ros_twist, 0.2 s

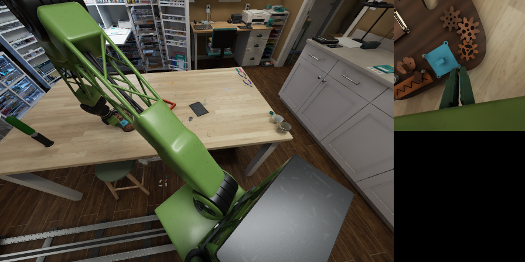R 780 154 21, 6 -19 -98, -99 -12 -4, 6. Base. Camera -2 146 710, 48 -41 -78, -65 -76 0

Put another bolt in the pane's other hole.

twist: {linear: {x: 0.001, y: 0.002, z: -0.006}, angular: {x: 0.00, y: 0.00, z: 0.00}}
gripper: {position: 0.000}
cmd_vel: {linear: {x: 0.000, y: 0.000}, angular: {z: 0.00}}
